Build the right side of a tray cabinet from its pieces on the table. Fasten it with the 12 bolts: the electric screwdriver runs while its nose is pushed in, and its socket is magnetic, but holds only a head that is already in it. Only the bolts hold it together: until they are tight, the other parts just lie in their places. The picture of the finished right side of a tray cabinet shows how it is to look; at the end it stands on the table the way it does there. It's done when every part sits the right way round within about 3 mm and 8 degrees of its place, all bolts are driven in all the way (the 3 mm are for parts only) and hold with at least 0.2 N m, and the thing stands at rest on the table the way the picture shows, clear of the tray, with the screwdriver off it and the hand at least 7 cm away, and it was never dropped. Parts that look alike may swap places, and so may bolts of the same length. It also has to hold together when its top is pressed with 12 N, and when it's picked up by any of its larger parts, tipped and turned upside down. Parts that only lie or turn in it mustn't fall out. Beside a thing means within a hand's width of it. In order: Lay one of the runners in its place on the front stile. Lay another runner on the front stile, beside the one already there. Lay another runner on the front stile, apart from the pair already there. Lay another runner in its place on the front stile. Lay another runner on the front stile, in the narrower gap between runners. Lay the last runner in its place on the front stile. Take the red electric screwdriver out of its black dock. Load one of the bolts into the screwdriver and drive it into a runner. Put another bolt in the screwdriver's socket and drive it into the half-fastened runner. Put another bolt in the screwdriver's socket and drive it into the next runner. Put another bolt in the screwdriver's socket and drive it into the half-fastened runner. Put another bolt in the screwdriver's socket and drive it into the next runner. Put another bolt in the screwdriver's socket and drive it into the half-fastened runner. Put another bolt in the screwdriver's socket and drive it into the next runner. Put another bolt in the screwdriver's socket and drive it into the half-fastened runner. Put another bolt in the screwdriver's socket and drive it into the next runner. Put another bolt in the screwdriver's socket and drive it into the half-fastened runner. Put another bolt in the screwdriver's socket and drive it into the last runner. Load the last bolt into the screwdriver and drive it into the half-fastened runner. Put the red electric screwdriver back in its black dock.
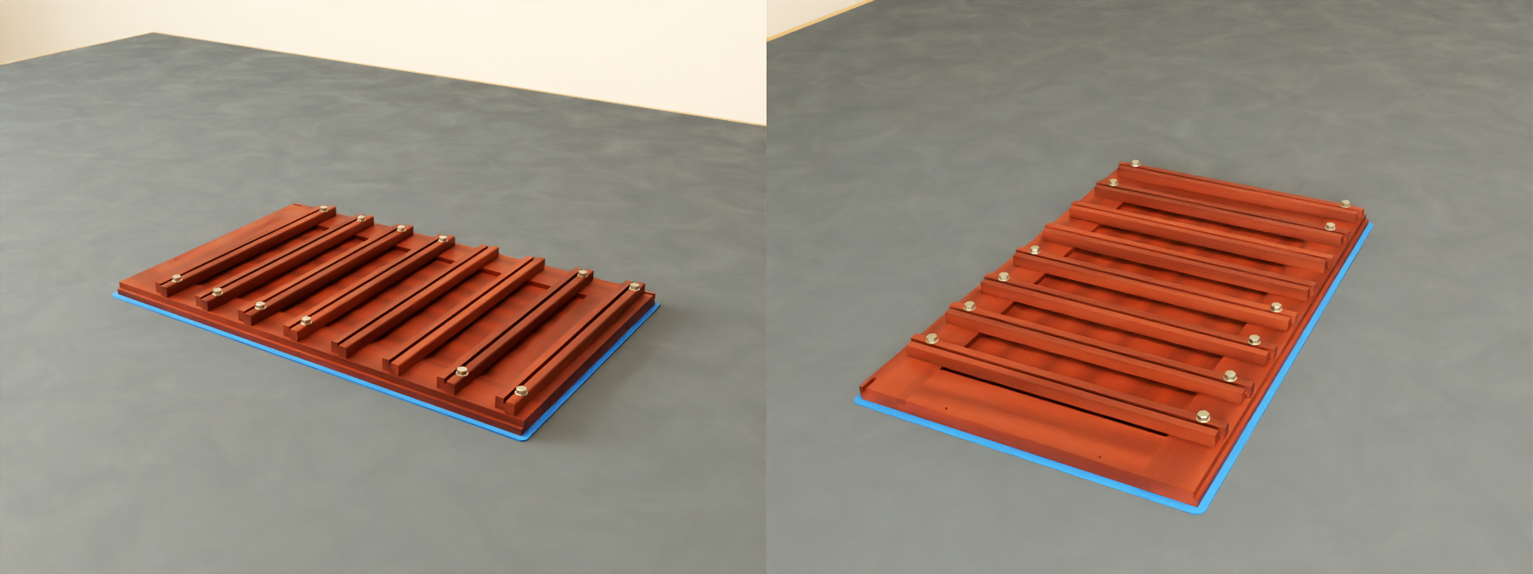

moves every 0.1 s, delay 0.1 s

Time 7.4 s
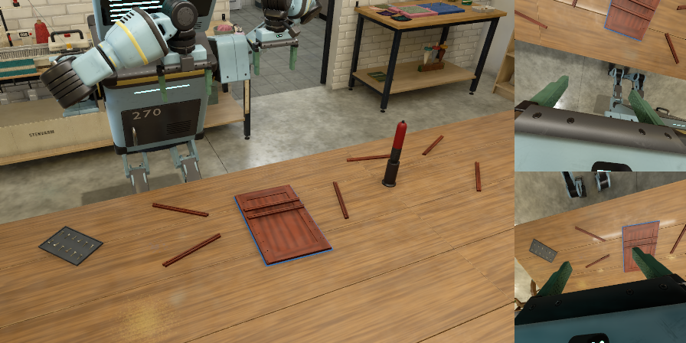C536 R451626506500600500593500538110e388603476 L513627555500600501407500463110e541594624

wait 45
R500496500e503501500 L500496500e504501498
R500487501 L500488501e507497496
R500479501499500500500e504487502 L500480501499500500500e506488496
R499475501e502481503 L499475501e504480498
R499476500e499477503 L500475500e503476498
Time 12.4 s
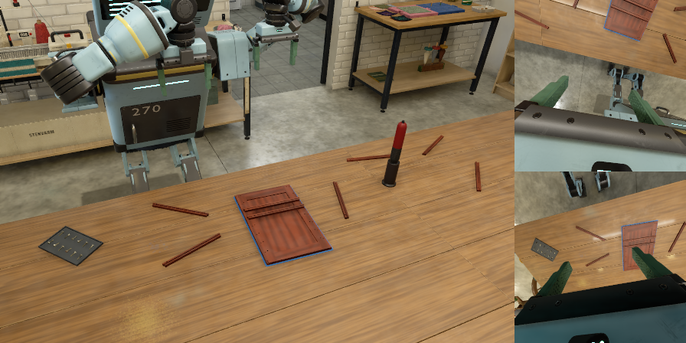C536 R451621507500600499593501538110e390600477 L513622556500600500407500463110e543592623

R500479499e498479503 L500479499e502477498
R501487498 L500487499501500500500
R501497499501500500500 L501496499e503493497
hold
hold
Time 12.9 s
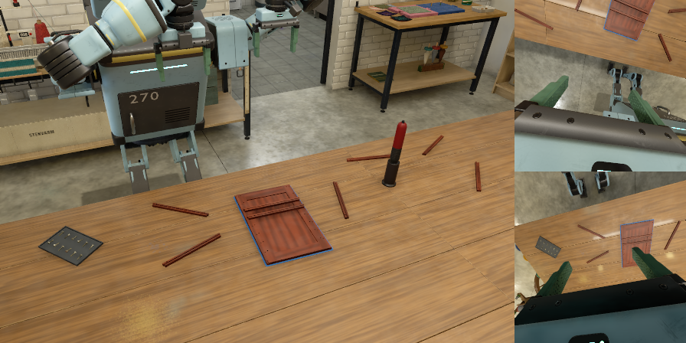C536 R451612506500600500593500538110e389592478 L513613556500600501407500463110e544583622

hold
R500498500
hold
hold
hold
hold
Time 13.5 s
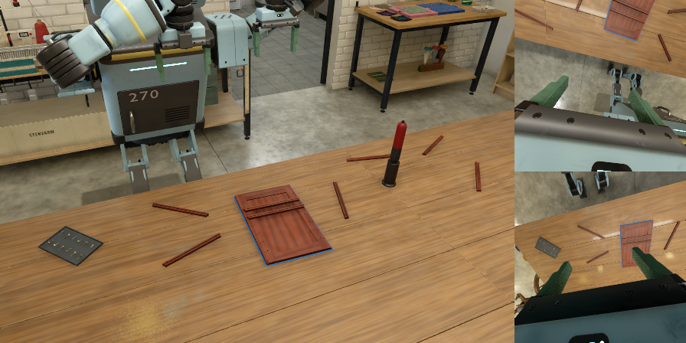C536 R452612506500600499593500538110e389592478 L513613555500600501407500463110e544583622

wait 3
L502500500500499500500
L504501500499498501500
L505501500499497502500
L507501501498496502500e500506506
L509501501498495502500
L511502500497494503500e502511507
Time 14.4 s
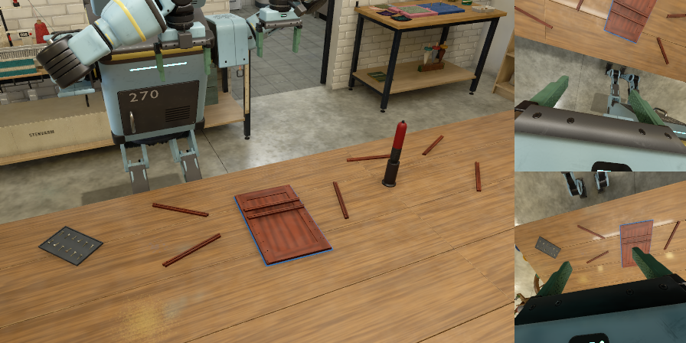C536 R452612506500600499593500538110e389592478 L515613555498600499409497459110e545585623

L513504500497493503500
L514505500497492504500e503515507
L514506500497492505500e503515508
L515506499497492505500e504518506
L515508498497492505500e505520503
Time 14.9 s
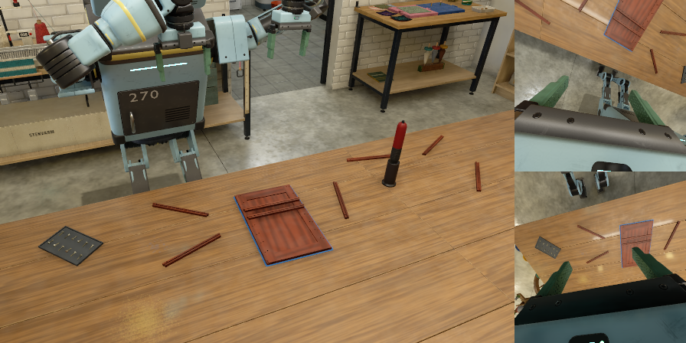C536 R452612506500600499593500538110e389591478 L522616555491599493416488447110e547593627

L516511496498492505500e505522502
L515511495498492506500e506522500
L514513493498493506500e507524498
L512513491498494506500e507523495
L510516489499494506500e507524491
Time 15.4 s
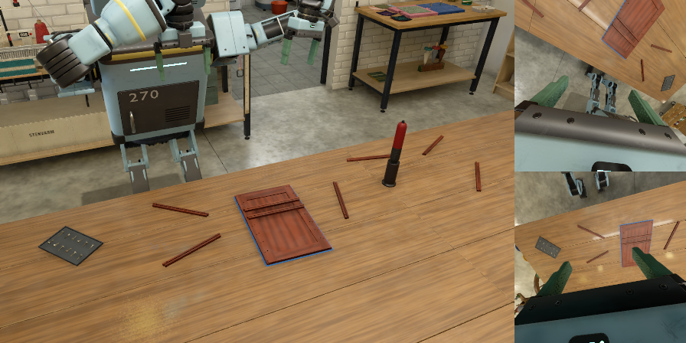C536 R452612506500600499593500538110e389591478 L531621553481597486427476436110e550606628

L509516487500495505500e507522488
L507516484500496505500e508521485
L506515482501496504500e507519482
Re500501500 L503515480502497503500e507516479
L501515477502498503500e506512477
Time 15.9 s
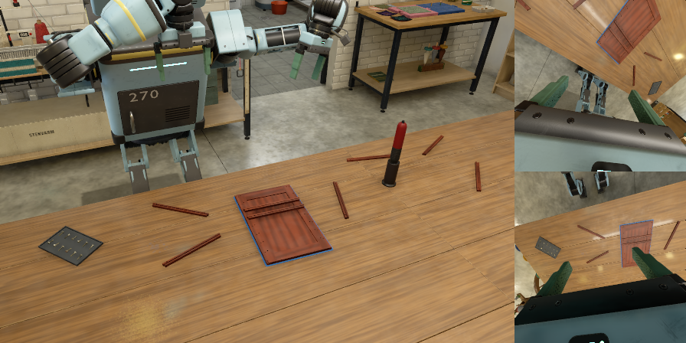C536 R452612506500600499593500538110e389591478 L535630545472595484436469430110e554618620

L499514476502499502500e507512474
L498510476502500500500e506506474
Re499499501 L496508476503500498500e505503471
L496506476503500497500e504498473
L495507477504500497500e502497474
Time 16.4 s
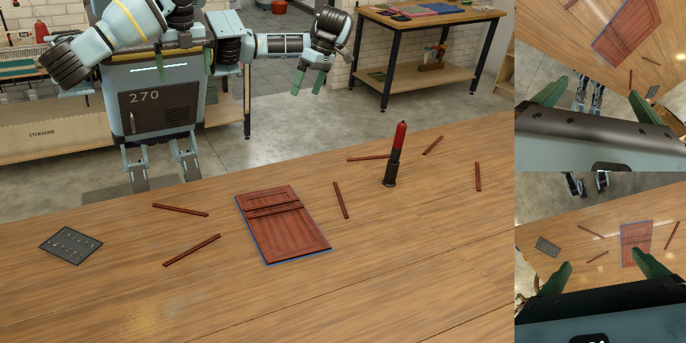C536 R452612506500600499593500538110e389592478 L534637532471595488438472427110e557623606

L496505478503500496500e501495475
L496504480503500494500e501492477
L497504482503499494500e500491478
L497499483503499493500e499489479
L498499485503500493500e498487481
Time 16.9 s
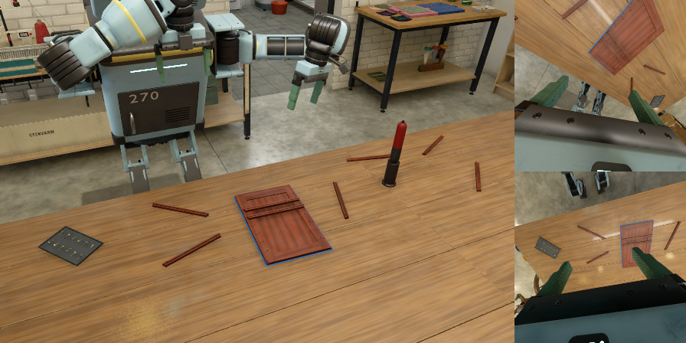C536 R452612506500600500593500538110e389592478 L532640520480598495436482425110e558620592

L499501487503500493500e498489484
L499499488502499494500
L499499490502499494500e498489488
L501498492501499494500
L501497493501499495500e498490493
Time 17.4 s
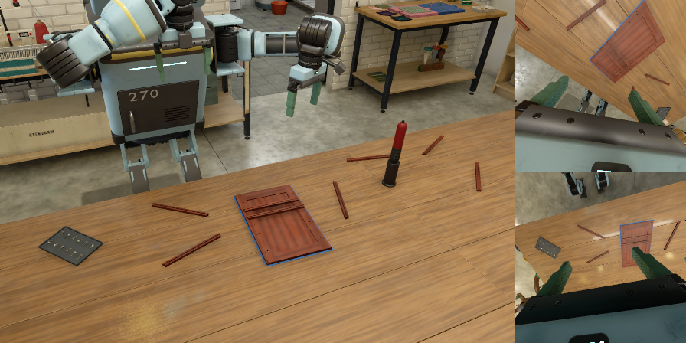C536 R452612506500600499593500538110e389592478 L531639513492600500435495424110e556613583

L501498495501499496500
L501499496500500497500
L500500497500500498500
L500499499
hold
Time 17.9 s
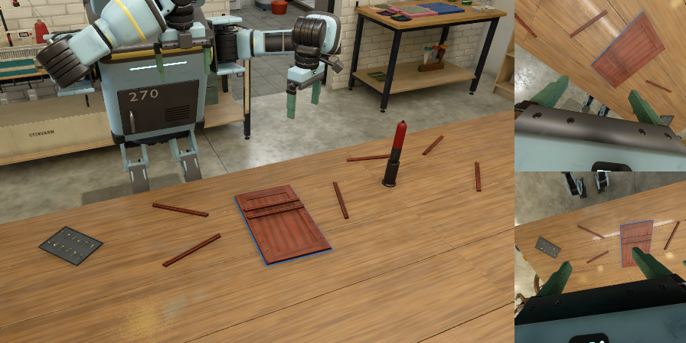C536 R452612506500600499593500538110e389592478 L532638510499600500436500423110e555610579

hold
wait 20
L500500500500500500460
R497502498 L501502500500498500460e500497501
R493506497e491501496 L503506499500494500460
R486512493e481499493 L506512499500488500460
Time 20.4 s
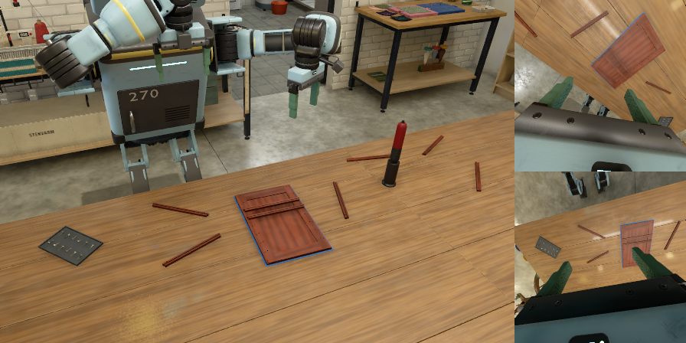C536 R451613506500600499593500538110e388592478 L532639510500600500438500421087e555610580

R480517490e470496491 L510519499500482500460e502505505
R473522487e460492490 L513524498500475500466
R468528484e452492491 L515529497500470500500e502509506
R465531482e452500492 L516532497500468500500
R464533482 L517535498500467500500
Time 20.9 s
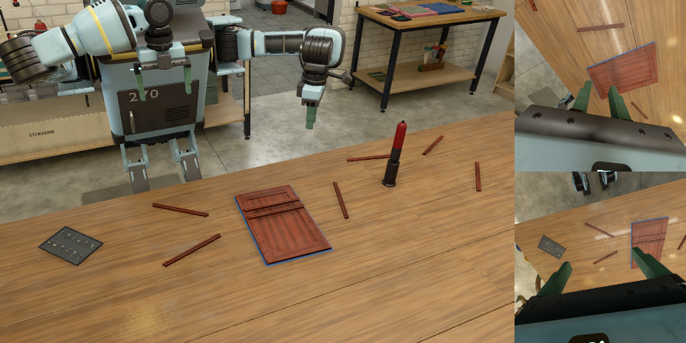C536 R437625499500600499593500538110e370589473 L539652509499600501478501402032e556612582

R464529483 L517532497499467500500
R463530483e458521494 L517533498500467500500e501507504
R463531482 L517534499500466500500
R464531482 L518533498500466500500
R464531483 L517535498500467500500
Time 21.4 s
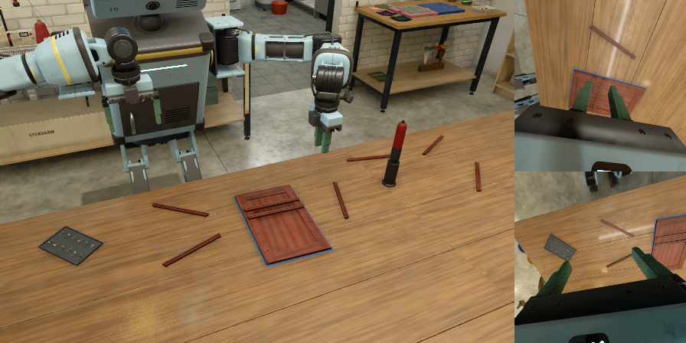C536 R416642490500600500593500538110e345600470 L548670508499600500542501409032e557619585

R464531483e457520507 L517535497500467500500
R463531483 L517534498500467500500e499509498
R463530483 L517533499500467499500
R464531483 L517532498499467499500
R463534483 L517536499500467500500
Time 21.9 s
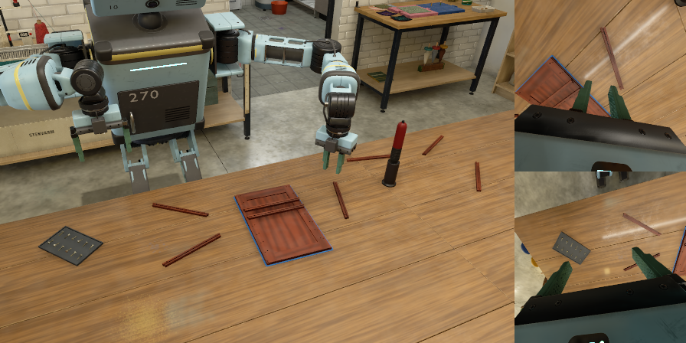C536 R396660481500600500593500538110e321611475 L558689507499600500588501452032e557625583

R467528484 L517529497500470500500
R472525487 L514525498500475500500
R479519489 L510520499499481499500
R485512492500500501500 L507514500500487499500
R491507496 L503507499500493500500
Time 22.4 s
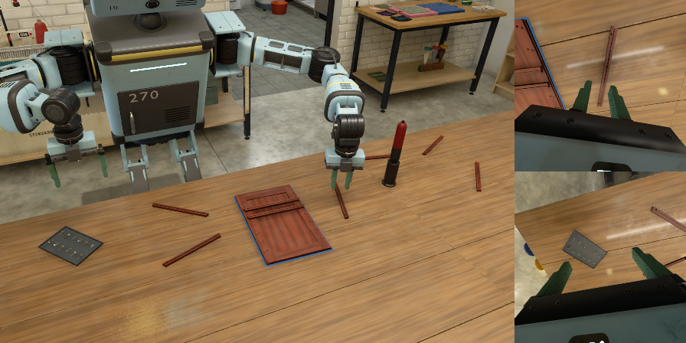C536 R380673473500600500593500538110e305620485 L566704506499600500600501498032e556631581

L501502499
L500500500
hold
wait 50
L500501500
L501506500
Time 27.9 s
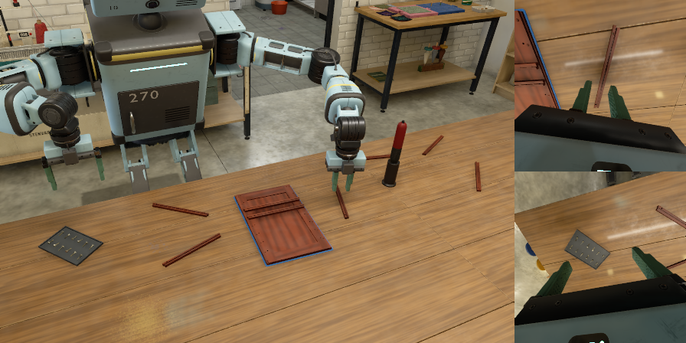C536 R379674473499600500592501538110e303621486 L566705506499600499600501502032e555631580

L502511500
L503516500500499500500
L504518500
L503519500
L502517500
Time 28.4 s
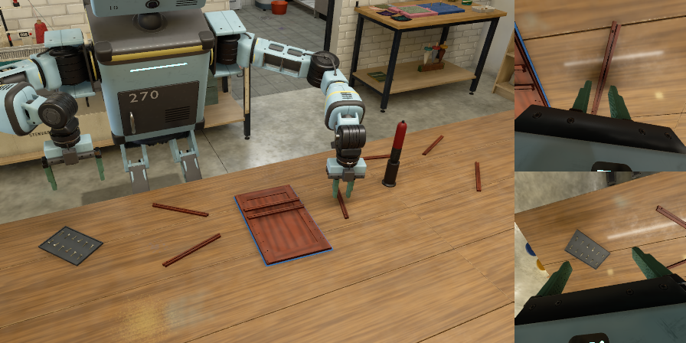C536 R379675473499600500592501538110e303621486 L567712506499600500600501503032e555634578

L501511500500500499500
L501506500
hold
hold
L500500500500500500468
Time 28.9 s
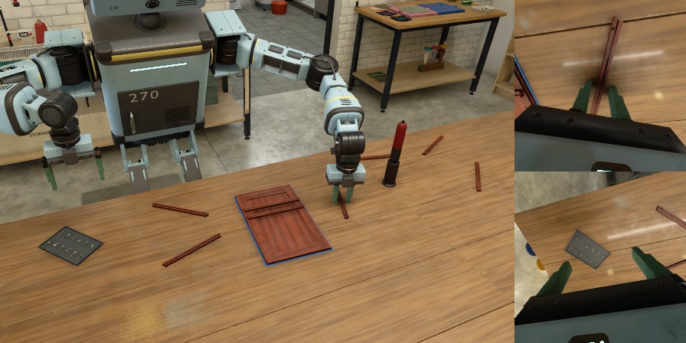C536 R379674473499600500592501538110e303621486 L568717506500600500600500503032e554636577

hold
hold
hold
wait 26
L500499500
L500496500
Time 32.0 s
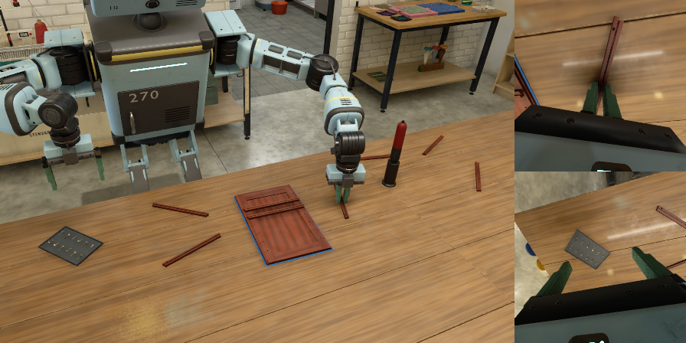C536 R379674473499600500592501538110e303621486 L568717506500600500600500503011e554636577

L500493500
L500487500
L498482499500501500500e502490502
L492481495500506500500
L485483490500512500500
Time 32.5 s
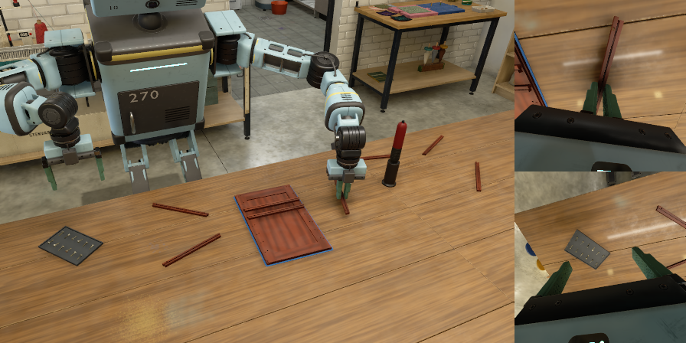C536 R379674473499600500592501538110e303620486 L568711506500600499600500503011e555634578

L475488483500519500500
L467493476500524500500
L461498473501529500500
L458500470500532501500
L456500470500533501500
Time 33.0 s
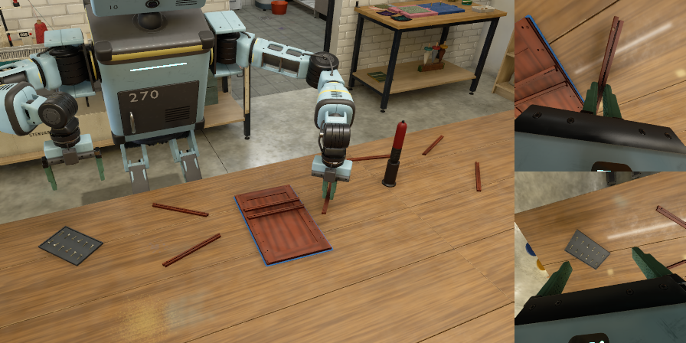C536 R379675473499600500592501538110e303620486 L552706495500600500593500464011e553633570

L456500471500532500500e486500468
Re500504500 L457501470500532500500
L458501470500532500500
L463505474500528500500
L471506478499522500500
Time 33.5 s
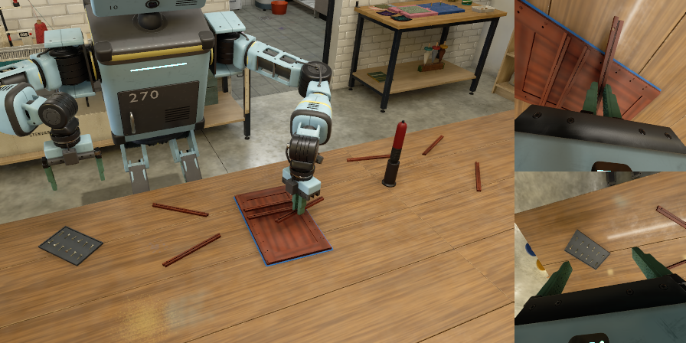C536 R379675473499600500592501538110e303622486 L528706479499600501554501416011e544634553

L480510486499515500500
L488511492500509500500
L495509496500504500500
L499507499
L500504500
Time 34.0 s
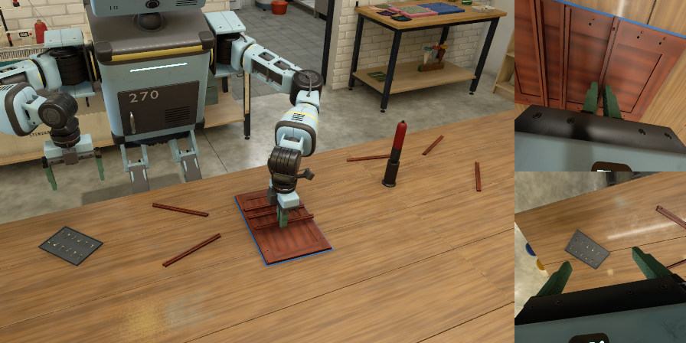C536 R379675473499600500592501538110e303621486 L518711472499600500530500405011e537637544

hold
hold
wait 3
L500500500500501500500
hold
hold
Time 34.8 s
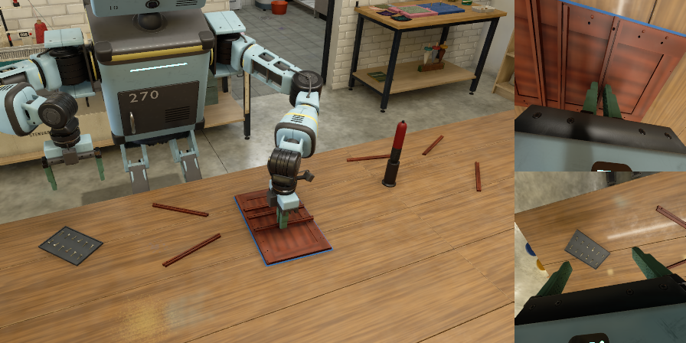C536 R379675473499600500592501538110e303621486 L518712472499600500530500405011e537638544

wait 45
L501500499
L501501498
L501501498500499500500
L501501499
L501501499
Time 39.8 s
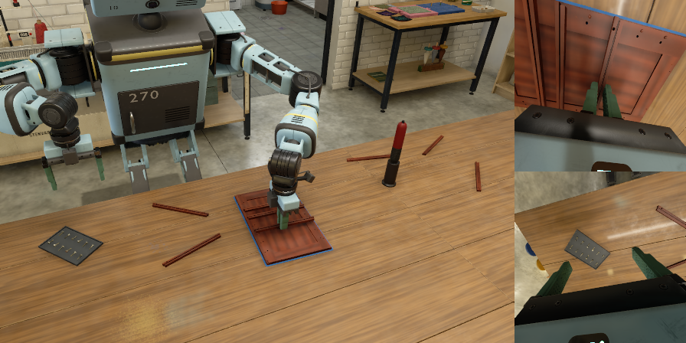C536 R379675473499600500592501538110e303621486 L518712471499600500530500405011e537638544

hold
hold
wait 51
L500501499
L500503499
L500505500
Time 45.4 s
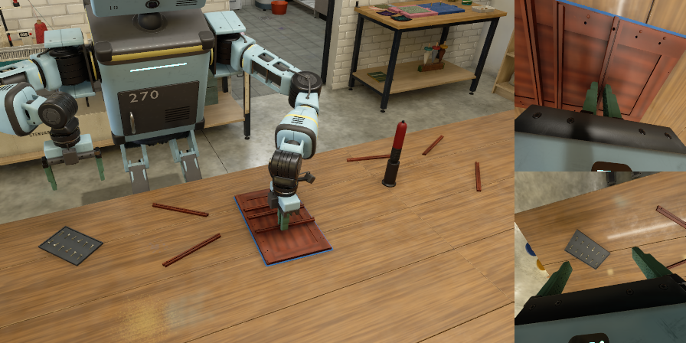C536 R379674473499600500592501538110e303621486 L518713471499600500531500405011e536638544

L501506500
L500506500
L500505500
L500505500500500501500
hold
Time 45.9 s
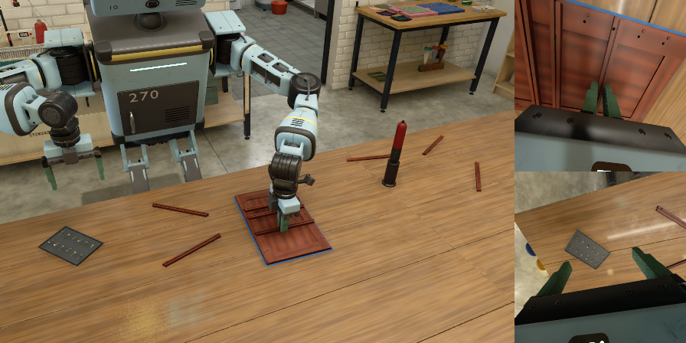C536 R379674473499600500592501538110e303621486 L518715471499600500531500405011e536639543

hold
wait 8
Le499509502
hold
hold
hold
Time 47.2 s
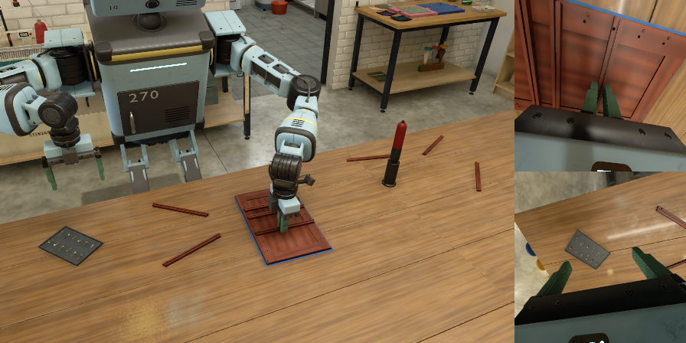C536 R379674473499600500592501538110e303621486 L518715471499600500531500405011e536641544

hold
hold
L500504500
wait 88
R500500499500500500460 L500504500500500500515
R499501499500503500460 L500504500500500500514
R496503498500507500460
R490507497500514500460 L501498500
R485511494500521500460 L500494500
R482514492500527500468 L500488500
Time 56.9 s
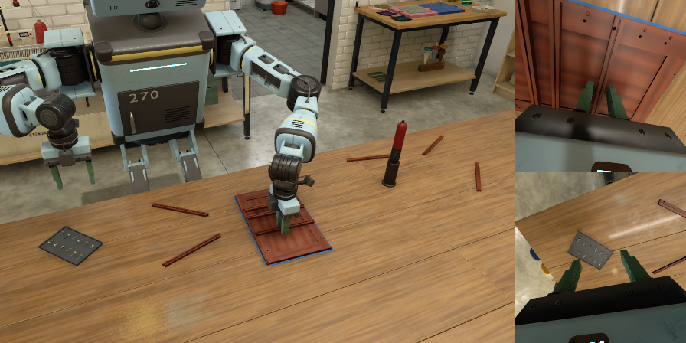C536 R376676472499600500596501527064e301622488 L518715471499600500531500405025e536641544

R479515490500532500500 L500484501
R476516490500535500500 L500478502
R476517489500536500500 L500470505
R476517489500536500500 L500462508
R475517489499536500500 L501457511
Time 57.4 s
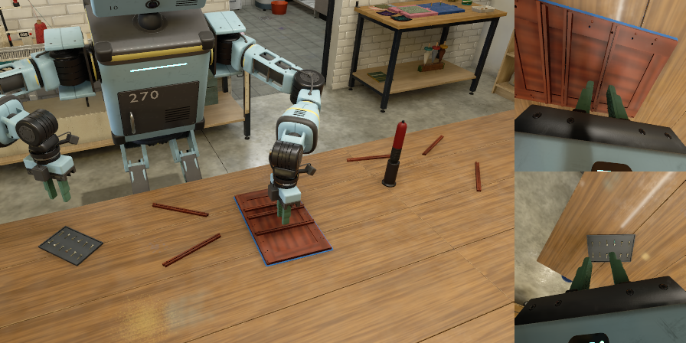C536 R365684467499600501594501466032e293624496 L518704472499600500531500405025e539636546

R475517489499536500500 L502453513
R476516489500536500500 L501451514
R476516489500536500500 L501451514
R476517489500536500500 L501451514
R476517489500535500500 L501451514
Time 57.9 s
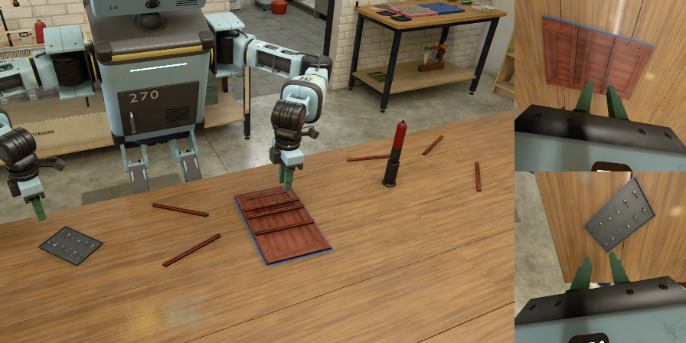C536 R351694461500600500550500414032e288625503 L519678479499600500531500405025e545625552

R476517489500535500500 L501451513e504476508
R478516490499533500500 L501455511
R480513491499529500500 L501461510
R485510493500522500500 L501471508
R490507495500515500500 L501479505
